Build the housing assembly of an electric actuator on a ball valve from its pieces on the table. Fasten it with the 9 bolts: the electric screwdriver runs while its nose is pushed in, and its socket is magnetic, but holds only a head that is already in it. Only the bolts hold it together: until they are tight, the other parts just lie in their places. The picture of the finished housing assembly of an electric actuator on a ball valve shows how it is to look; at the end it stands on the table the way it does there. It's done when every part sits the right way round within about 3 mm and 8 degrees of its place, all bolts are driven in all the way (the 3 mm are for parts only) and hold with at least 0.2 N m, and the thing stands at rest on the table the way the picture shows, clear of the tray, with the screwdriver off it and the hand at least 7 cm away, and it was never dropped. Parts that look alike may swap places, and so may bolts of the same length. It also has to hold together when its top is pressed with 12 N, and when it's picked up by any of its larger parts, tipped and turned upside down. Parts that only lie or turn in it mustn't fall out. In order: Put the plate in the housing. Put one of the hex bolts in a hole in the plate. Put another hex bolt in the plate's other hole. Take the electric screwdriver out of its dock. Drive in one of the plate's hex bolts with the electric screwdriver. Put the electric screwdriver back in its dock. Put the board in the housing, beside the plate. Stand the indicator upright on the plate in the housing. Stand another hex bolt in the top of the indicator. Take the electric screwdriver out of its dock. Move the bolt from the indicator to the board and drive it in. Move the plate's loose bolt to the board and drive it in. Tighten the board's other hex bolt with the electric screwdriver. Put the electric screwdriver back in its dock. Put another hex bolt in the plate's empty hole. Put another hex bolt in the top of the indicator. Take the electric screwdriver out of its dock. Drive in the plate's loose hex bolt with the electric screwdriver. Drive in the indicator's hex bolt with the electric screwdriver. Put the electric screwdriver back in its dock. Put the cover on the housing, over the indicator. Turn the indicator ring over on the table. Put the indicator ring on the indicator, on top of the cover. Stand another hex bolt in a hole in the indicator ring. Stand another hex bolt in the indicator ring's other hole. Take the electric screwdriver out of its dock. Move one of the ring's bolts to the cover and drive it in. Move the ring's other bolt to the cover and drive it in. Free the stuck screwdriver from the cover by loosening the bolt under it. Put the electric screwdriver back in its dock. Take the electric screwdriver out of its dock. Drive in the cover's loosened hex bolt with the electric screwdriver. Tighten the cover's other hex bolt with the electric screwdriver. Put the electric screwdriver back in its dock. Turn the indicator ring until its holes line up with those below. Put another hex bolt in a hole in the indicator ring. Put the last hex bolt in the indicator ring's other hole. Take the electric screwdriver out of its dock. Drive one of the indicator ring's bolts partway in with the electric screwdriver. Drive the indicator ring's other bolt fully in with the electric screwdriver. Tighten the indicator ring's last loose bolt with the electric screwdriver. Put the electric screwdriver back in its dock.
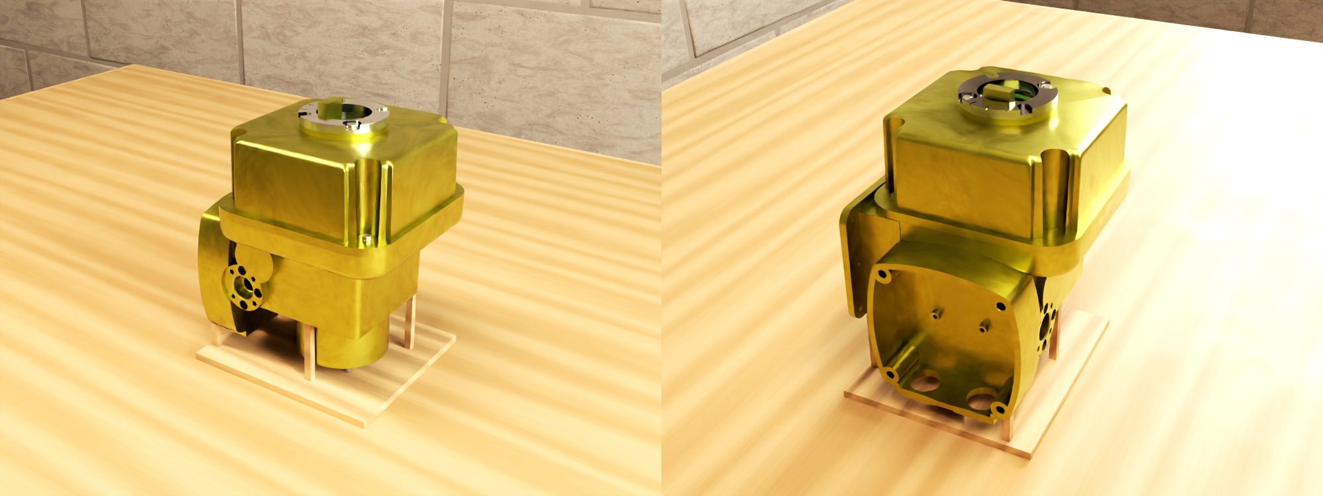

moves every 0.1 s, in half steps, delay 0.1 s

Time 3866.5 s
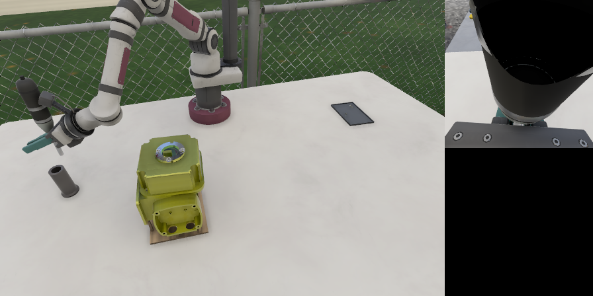C541 R370601371409541500500502600009

R470530496503496496500
R487526498
R497520499
R501514502
R501510502
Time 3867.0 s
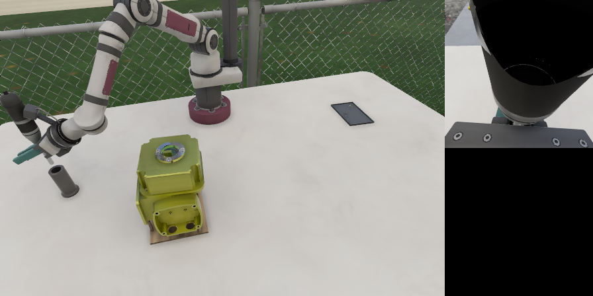C541 R364607370410543498498500600009

R500504500499500498500
hold
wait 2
R501500502
hold
hold
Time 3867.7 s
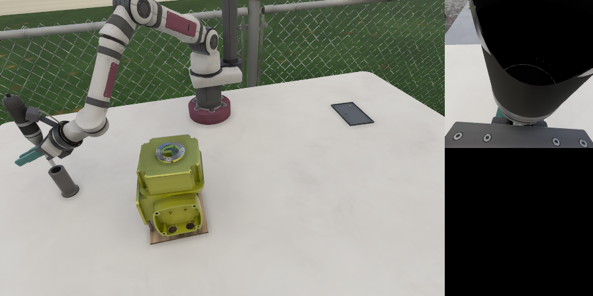C541 R364608370410543498498500600009

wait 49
R501502497
R501504497
R501506497
R502508499
R502510499
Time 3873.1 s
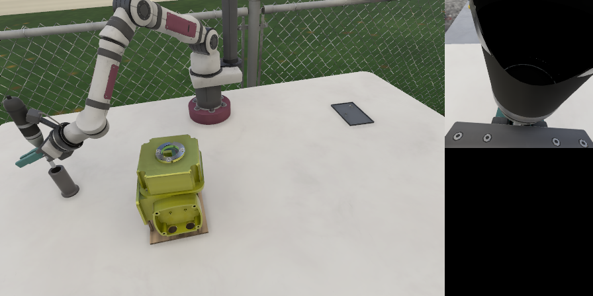C541 R365610370410543498498500600009

R502510499
R500510500
R500510500
R500510500
R500510500
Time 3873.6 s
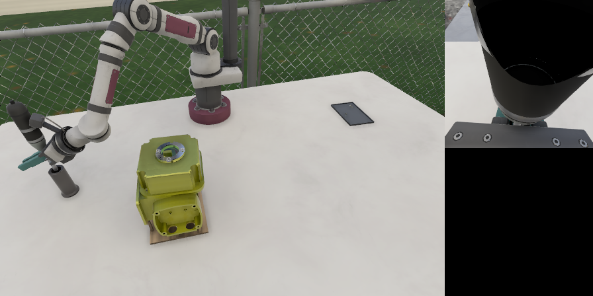C541 R365613369410543498498500600009

R500510500
R502512499
R503512501
R503512501
R500512500
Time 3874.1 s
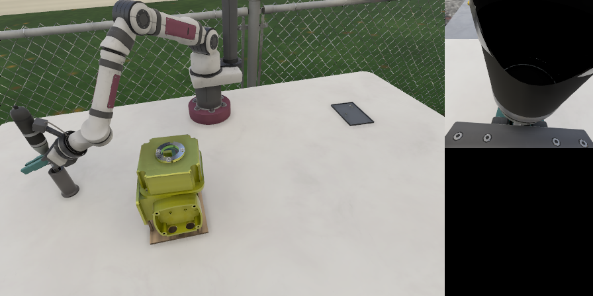C541 R365616370410543498498500600009

R500510500
R500510500
R501512502
R501512502
R501512502
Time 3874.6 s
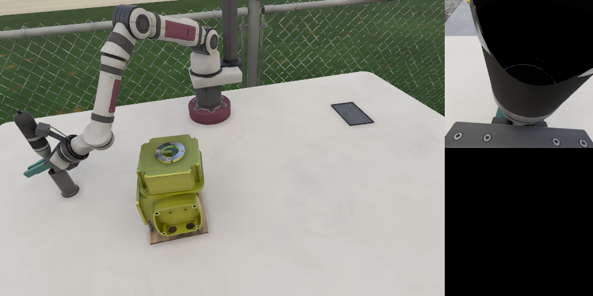C541 R365619370410543498498500600009

R500508500
R500504500
hold
hold
R502500499
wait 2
R500500500498500501514
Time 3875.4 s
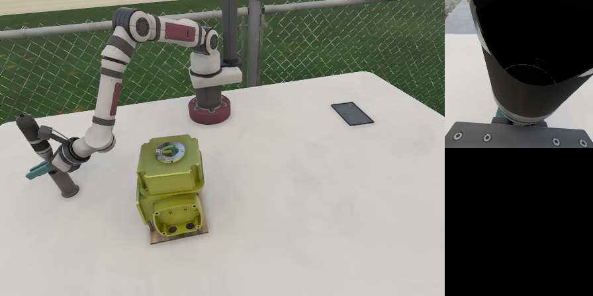C541 R365621370410543498498500600009

R500500500498500501504
hold
hold
hold
hold
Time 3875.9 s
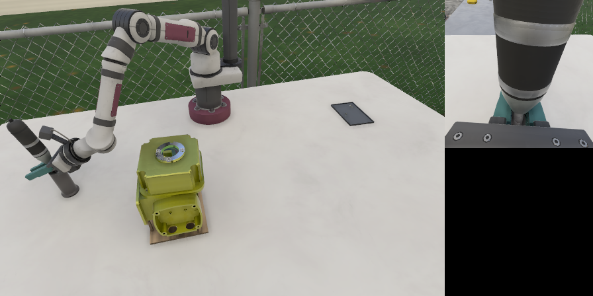C541 R365621370409542498498501600013

R501500502502500499503
hold
hold
hold
R500500500499500498504
